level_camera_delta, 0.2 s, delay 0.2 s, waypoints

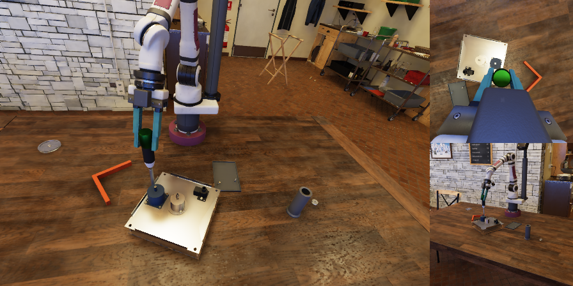R -136 329 384, -6 94 -34, -98 0 17, 34. Camera 1329, 7 62 78, 99 -11 0

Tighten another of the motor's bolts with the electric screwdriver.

R502506496499500500467
